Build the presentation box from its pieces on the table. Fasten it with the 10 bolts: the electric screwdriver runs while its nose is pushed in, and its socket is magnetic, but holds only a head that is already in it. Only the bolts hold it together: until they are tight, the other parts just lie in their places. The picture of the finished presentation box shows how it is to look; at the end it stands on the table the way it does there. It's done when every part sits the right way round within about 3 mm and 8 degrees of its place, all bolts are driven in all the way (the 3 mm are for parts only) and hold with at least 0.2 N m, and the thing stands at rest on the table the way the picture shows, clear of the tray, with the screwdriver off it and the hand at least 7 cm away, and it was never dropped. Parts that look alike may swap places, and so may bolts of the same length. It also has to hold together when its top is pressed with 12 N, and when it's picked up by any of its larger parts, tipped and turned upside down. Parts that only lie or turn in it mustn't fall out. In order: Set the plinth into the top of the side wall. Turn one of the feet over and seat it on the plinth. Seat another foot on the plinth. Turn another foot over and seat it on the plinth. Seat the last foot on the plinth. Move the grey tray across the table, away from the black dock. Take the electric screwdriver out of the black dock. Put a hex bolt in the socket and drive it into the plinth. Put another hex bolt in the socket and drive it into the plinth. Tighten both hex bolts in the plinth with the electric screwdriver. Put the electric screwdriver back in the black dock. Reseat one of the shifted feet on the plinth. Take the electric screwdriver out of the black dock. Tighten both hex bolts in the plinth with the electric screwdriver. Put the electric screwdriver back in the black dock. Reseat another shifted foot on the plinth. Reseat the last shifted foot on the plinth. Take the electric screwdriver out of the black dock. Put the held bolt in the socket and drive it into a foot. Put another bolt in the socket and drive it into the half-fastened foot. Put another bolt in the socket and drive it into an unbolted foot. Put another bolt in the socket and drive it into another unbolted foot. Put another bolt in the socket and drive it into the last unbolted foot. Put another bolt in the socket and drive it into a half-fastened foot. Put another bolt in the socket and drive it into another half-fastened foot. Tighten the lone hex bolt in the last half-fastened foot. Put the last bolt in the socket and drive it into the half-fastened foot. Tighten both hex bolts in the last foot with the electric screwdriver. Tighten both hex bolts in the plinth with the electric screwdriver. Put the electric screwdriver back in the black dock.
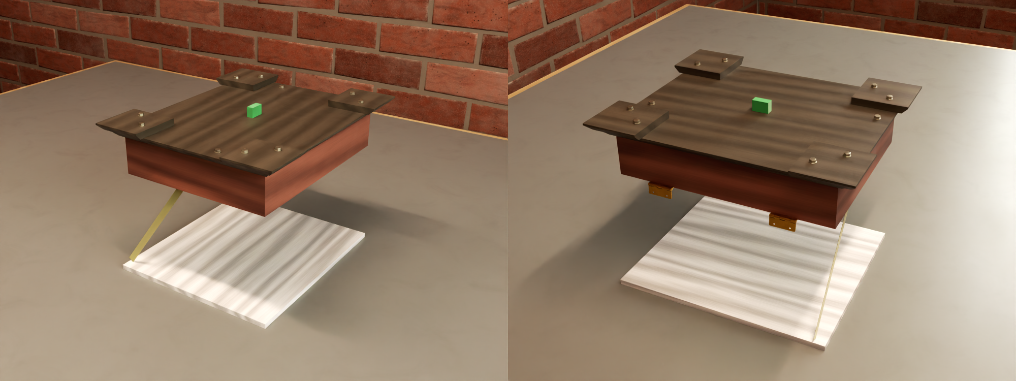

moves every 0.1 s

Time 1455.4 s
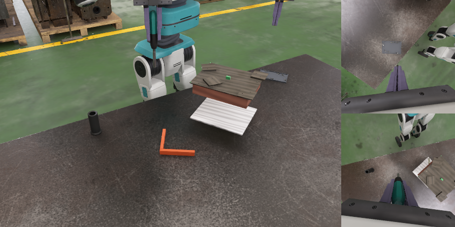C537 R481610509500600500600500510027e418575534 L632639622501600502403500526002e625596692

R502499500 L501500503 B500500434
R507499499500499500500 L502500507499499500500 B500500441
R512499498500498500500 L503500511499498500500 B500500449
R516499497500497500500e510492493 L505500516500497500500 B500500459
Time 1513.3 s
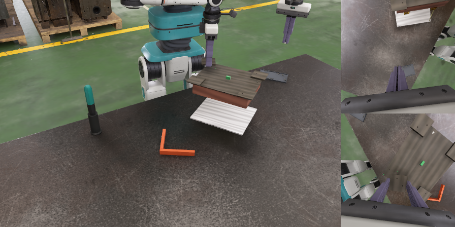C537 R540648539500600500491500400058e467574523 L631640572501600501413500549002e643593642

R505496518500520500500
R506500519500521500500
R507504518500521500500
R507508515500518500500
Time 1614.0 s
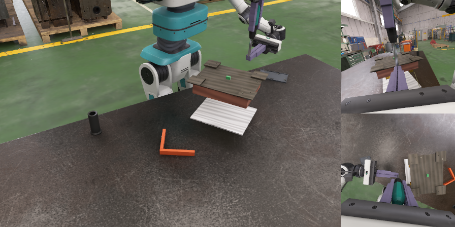C537 R587618553502600498431500427027e519560522 L586651554432514428428500569001e608641673

R499502500
R500500500
R500498501
R500498501
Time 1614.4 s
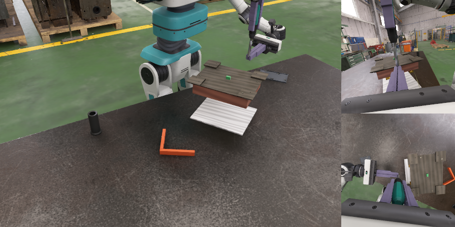C537 R586618553501600498431500427027e519560522 L586650554431513428428500569001e608642673

R500498501
hold
hold
hold
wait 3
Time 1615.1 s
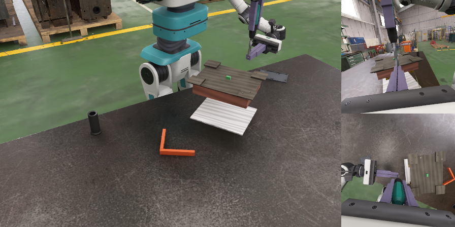C537 R586617553501600498431499427027e519560522 L586650554431513428428500569001e608642673

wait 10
L500500500500500500514
L500500500500500500512
hold
hold
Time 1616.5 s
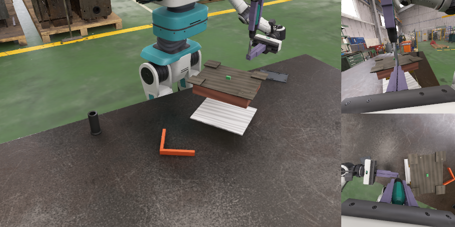C537 R587617553502600498431500427027e519560522 L586650554431513428428500569004e608642673

hold
hold
hold
R500497500 L501499501
R501495500 L502499503
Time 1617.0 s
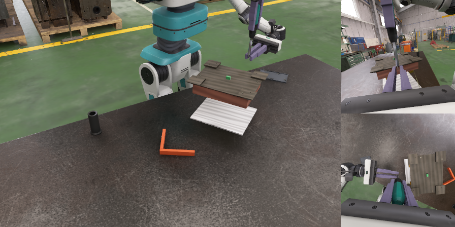C537 R587617553502600498431500427027e519559522 L586650554431513428428500569013e608642673

R501491500 L505501507503500500500
R500489499500498500500 L509505511507500500496
R498490494500491500500 L513510515515501500500
R497494487500483500500 L515516517522501501500
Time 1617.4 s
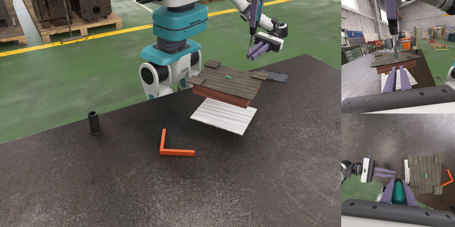C537 R587613552502600498436500423027e519558522 L590652559431522431428491569013e611638676

R497497479500472501500 L519521519528499501504
R497500473500463501500 L521524522533497500500
R496502470500458501500 L522523522534496499500
R495503468500454501500 L521522521534495498500
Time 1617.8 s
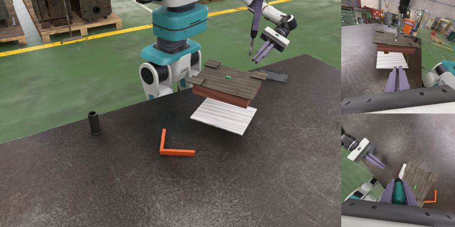C537 R585613541501600499483499401027e515562518 L599662568433551446426461555007e620627675

R494503468500453501500 L522523521534494497500
R494502468500453501500 L523523523534492496500
R495501468500453501500 L523522524533491495500
R496501467500453501500 L523521524533491494500
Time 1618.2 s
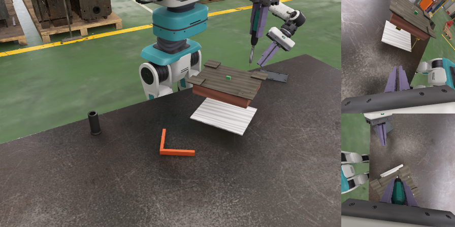C537 R583614527500600500552500415027e511565514 L609672577441576472419445520007e625619668

R496502467500453500500 L524522524532490492500
R496502466500452500500 L523522524531489491500
R495501468501452501500 L522522525531488489500
R495501468501453501500 L522522526531488488500
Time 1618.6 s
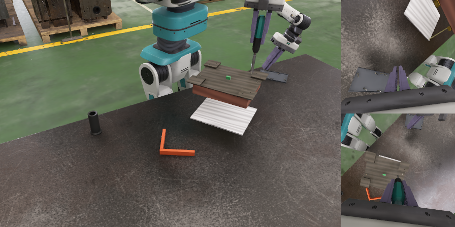C537 R581616512499600501596501471027e509568513 L619682588455589504412456481007e627614657

R495503467500453500500 L522520525529488487500
R495503466500453500500 L522519524527489485500
R495502467501453500500 L519517521523491486500
R496501469500454499500 L514515516518493489500
